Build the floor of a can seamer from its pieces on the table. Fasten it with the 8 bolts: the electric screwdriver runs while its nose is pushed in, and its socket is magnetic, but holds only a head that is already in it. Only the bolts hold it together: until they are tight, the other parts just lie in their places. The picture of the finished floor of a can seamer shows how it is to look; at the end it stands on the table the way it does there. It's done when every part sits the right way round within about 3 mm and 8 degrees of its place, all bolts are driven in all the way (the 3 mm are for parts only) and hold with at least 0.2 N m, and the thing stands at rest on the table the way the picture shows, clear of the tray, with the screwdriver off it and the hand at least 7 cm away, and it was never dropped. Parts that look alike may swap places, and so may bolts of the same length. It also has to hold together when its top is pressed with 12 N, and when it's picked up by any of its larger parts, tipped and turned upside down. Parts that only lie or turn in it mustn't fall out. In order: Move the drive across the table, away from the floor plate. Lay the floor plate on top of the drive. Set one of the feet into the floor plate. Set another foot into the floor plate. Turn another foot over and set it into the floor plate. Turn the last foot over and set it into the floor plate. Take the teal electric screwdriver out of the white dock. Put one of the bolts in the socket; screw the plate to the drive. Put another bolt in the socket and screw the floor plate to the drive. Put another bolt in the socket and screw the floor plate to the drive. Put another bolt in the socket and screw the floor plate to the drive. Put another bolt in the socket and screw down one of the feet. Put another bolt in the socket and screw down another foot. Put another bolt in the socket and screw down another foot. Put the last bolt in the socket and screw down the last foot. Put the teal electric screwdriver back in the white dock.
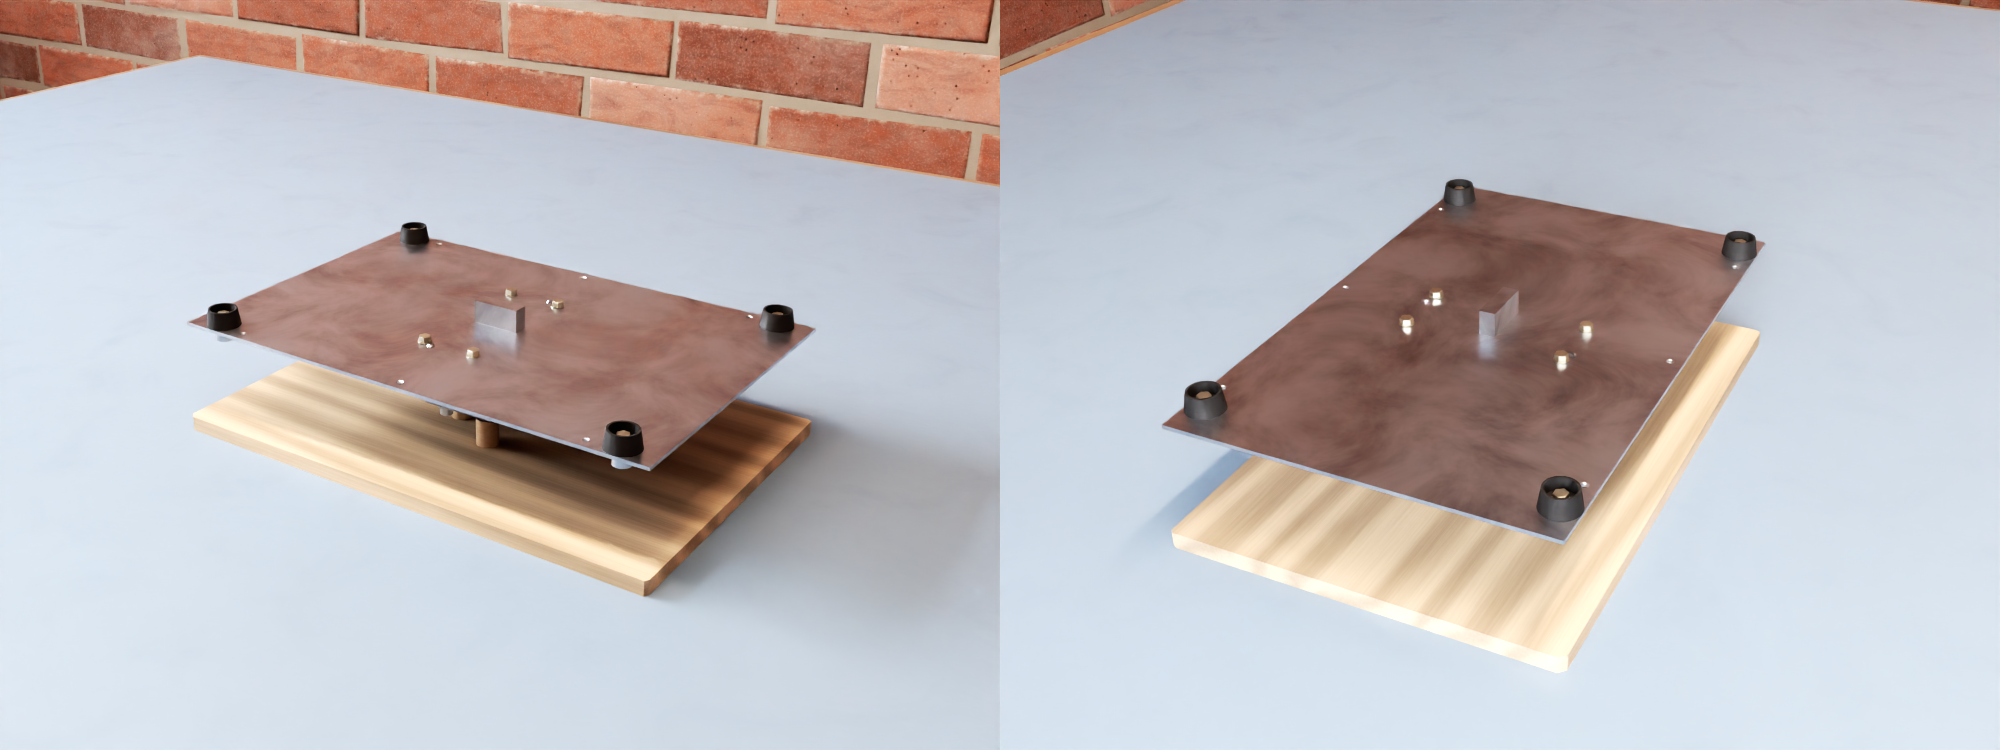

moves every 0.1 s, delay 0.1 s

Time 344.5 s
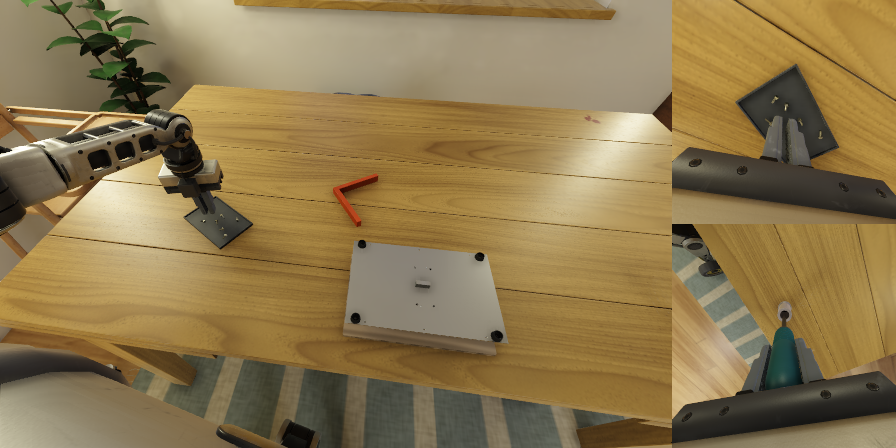C550 R662565291500600499537501593031e629531232 L424628367500600500599500513006e402553301 E518550

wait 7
L500500500
hold
hold
hold
hold
L500503501500498500500
L499508504501496500500
L499511504501496500500
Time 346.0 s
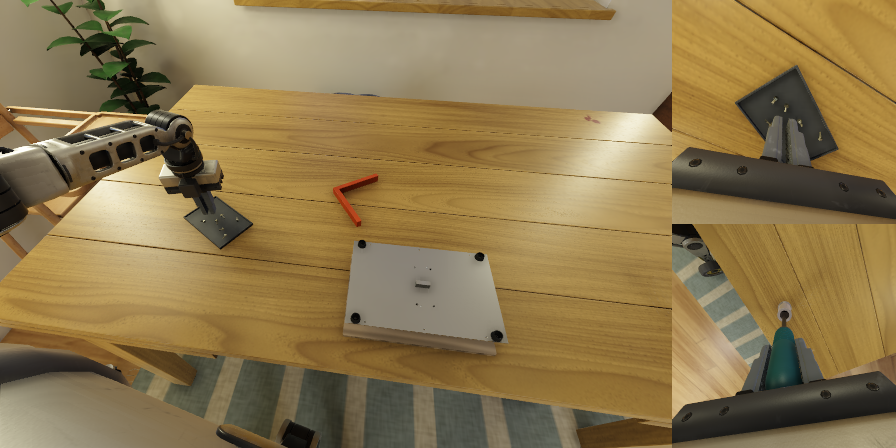C550 R662565291500600499537501593031e629531232 L424629367500600500599500516006e403554301 E518550

L500511502
L499509501500499501500
L499507500
L500505500500500500500
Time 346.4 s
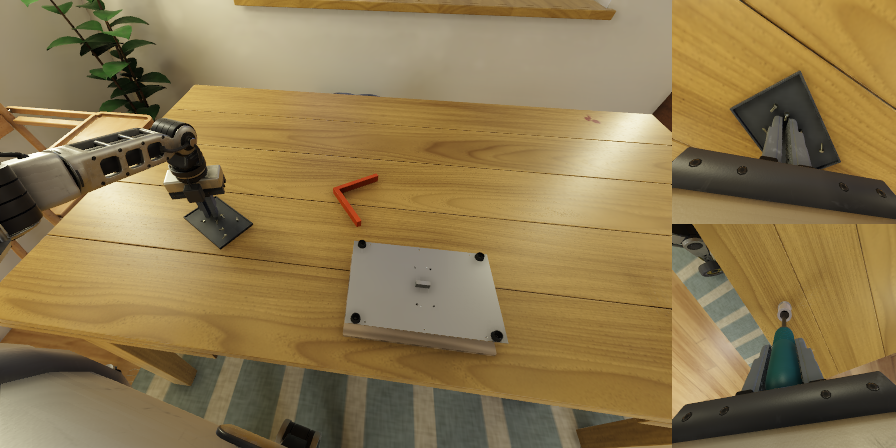C550 R662565291500600499537501593031e629531232 L424633368499600500598501518006e404556302 E518550

hold
L500502500500500500503
L500502500500500500503
L501502500500500500491
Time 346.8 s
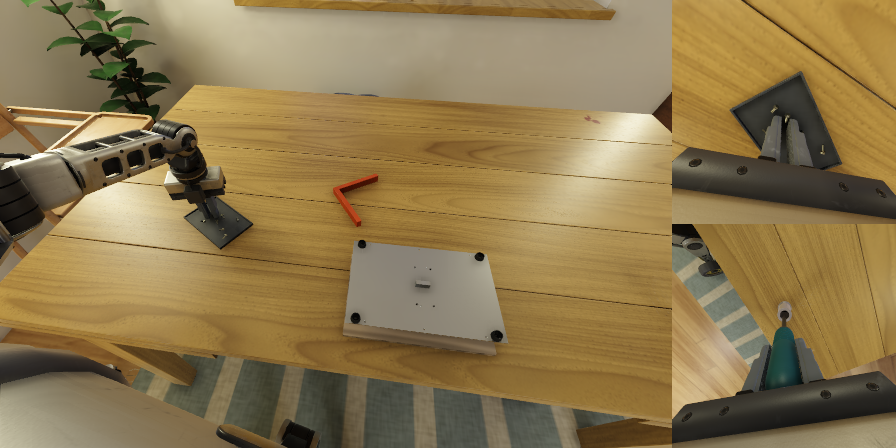C550 R662565291500600499537501593031e629531232 L424633368499600500598501518009e405556302 E518550

hold
hold
hold
hold
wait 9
